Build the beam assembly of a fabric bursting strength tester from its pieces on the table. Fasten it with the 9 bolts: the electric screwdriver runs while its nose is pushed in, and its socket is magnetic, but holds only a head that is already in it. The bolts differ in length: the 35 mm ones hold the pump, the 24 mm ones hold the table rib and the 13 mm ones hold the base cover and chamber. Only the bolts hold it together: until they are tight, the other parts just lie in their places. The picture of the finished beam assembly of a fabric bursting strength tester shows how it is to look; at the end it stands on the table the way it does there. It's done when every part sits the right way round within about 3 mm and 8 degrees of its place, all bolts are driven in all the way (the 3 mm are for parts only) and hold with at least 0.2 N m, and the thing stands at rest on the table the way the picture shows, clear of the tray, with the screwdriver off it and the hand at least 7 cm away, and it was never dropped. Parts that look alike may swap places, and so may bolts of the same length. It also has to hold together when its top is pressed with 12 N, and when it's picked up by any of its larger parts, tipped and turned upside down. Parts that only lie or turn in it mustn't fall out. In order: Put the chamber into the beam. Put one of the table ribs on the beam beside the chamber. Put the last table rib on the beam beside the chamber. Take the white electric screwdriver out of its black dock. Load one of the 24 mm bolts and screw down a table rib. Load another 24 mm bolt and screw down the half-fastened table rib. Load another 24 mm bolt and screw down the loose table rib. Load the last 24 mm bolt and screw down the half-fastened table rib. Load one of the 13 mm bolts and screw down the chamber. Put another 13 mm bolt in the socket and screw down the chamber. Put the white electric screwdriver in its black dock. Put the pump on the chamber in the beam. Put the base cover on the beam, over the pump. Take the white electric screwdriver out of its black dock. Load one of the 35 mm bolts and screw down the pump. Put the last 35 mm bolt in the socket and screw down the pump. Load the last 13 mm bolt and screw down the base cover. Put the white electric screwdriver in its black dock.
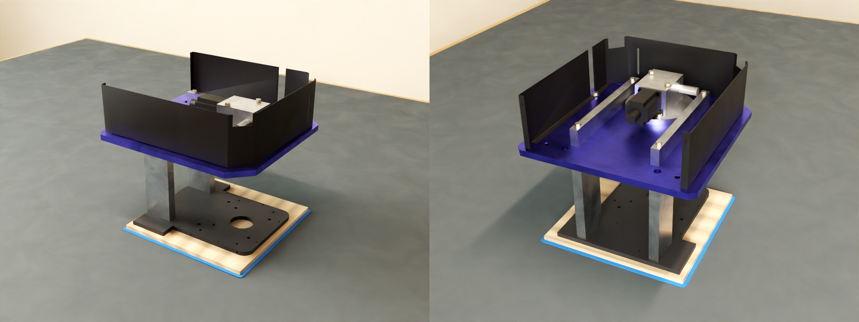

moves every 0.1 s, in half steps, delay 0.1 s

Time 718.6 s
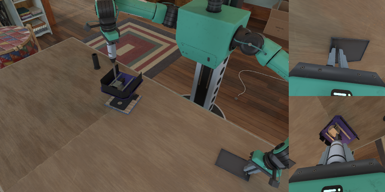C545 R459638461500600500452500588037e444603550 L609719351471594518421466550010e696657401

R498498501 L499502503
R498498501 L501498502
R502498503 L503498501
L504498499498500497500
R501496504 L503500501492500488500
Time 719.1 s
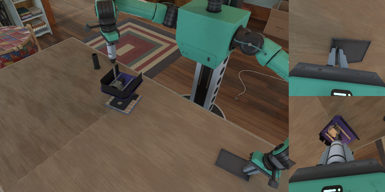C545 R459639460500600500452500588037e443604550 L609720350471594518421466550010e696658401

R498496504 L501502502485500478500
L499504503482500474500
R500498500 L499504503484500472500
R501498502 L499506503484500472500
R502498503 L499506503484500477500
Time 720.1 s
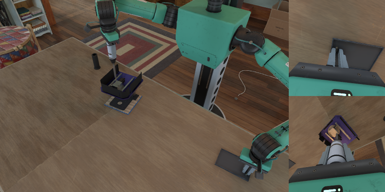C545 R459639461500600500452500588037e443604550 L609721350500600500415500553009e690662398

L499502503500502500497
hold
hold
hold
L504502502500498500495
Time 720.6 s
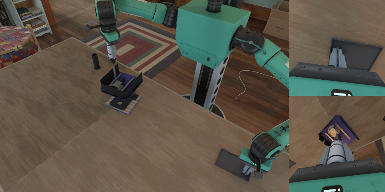C545 R459639461500600500452500588037e443604550 L609721351500600500416500554003e689662397

hold
L501502502500500500500
hold
hold
hold
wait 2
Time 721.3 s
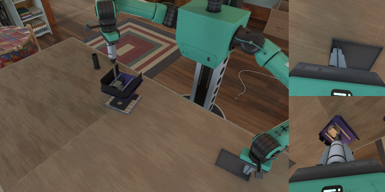C545 R459639461500600500452500588037e443604550 L609721351500600500416500553002e690662398

hold
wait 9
R501502502 L501488504501498502500
R501508502 L499468506501496502500
R501512504e498500501 L491456511506486501500
R501510504 L479460522510474500500
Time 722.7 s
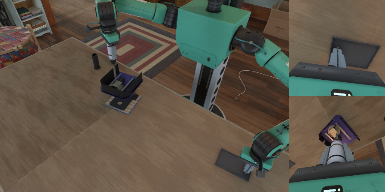C545 R459641460500600500452500588037e443604550 L609717351500600501414499551002e690661397

R499512503 L473472528511468502500
R501514502 L473484528511464502500
R501512502 L472490526513464501500
R502510503 L473490528513464501500
R502510503 L471488529513464501500
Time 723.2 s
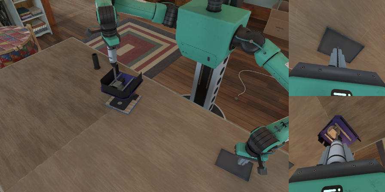C545 R459645460500600500452500588037e443605551 L602712357497599511403494522002e686664396

R501508504 L471486529513464501500
R499510503499498498500 L470486527514464500500
R498510501 L469488526514464500500
R500510500499500498500 L467490527513464498500
L467492527515464497500
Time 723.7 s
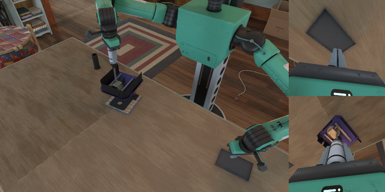C545 R459646461500600500451500587037e442606551 L594709364491597521401493488002e682668395

L469490529515464497500
R498504501 L467488527515464497500
R500504500 L467488527517464496500
L469488526517466496500
L472488526517466493500
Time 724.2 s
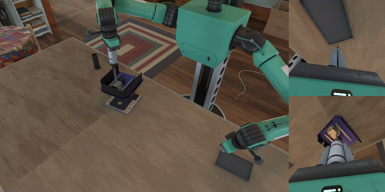C545 R459646460500600500452500588037e442606551 L585707371485594531410501456002e676672394

L472490526517466493500
R500506500 L470490527517466493500
R500508500 L471490529517466493500
R500508500 L470488530518466490500
L469488529518468490500
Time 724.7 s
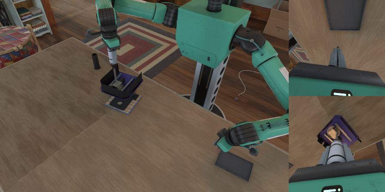C545 R459646460500600500452499588037e442606551 L578705378480590540429515431002e672676393

L467488527519468489500
L470488527520468491500
L470490527519468489500
L470490527519470489500
R501506502 L469488526521470488500
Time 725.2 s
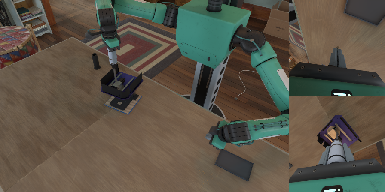C545 R459647460500600501452499588037e442606551 L569702385476584548454534418002e666679393

L469486526521470488500
L471486525520470487500
R501506502 L470486523520470487500
L471488525522472485500
R501506502 L471488529522472485500
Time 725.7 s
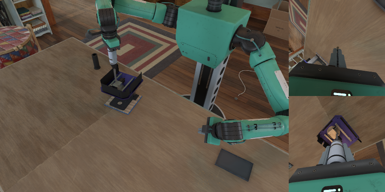C545 R459647461500600500452500588037e442606551 L561699391471577556482554417002e661682392

L471488529522472485500
L470488527523472484500
L469488526524474482500
L470488523524474482500
L469486526522476483500
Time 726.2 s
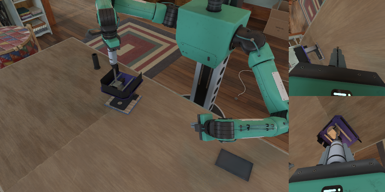C545 R459647461500600500452500588037e442606551 L553696398467569564512570430002e656685393

L469486526522476483500
L470488527524476482500
L471488529525476480500e482504498
L471488529525476480500
L472486526524478482500
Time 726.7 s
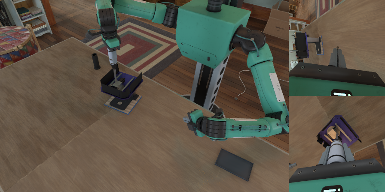C545 R459647461500600500452500588037e442606551 L545693405463561570538579452002e650687392

L472486524525478480500
L472486524524480479500
L474488525526480478500
L473488528526480478500
L473488528526482478500
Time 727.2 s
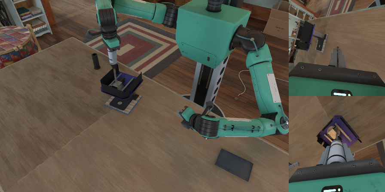C545 R459647461500600500452500588037e442607551 L537690411460551576560577480002e646689393

L471486525524482479500
L471488525526482478500
L470490527526484478500
L470488527526484478500
L469486526526484478500
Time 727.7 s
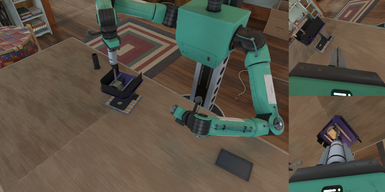C545 R459647461500600500452500588037e442607551 L529688418458541581577564507002e640691394

L471486525526486475500
L472486524526488475500
L474486525528488476500
L475488524528486476500
L475488524526488475500
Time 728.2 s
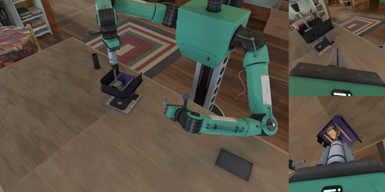C545 R459647461500600500452500588037e442607551 L522684424455531584586540531002e634693395

L472490524526490475500
L471490522526490475500
L471488522528488476500
L474488522524490479500
L479492519521492481500
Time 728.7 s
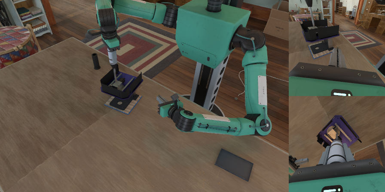C545 R459647461500600500452500588037e442607551 L514682430453520586588510546002e629695396

L486494512514496488500
hold
hold
L503498501
hold
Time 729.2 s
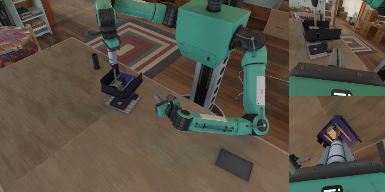C545 R459647461500600500452500588037e442607551 L511681432452516586587500549002e627696397

hold
hold
R503506501
hold
R502506499
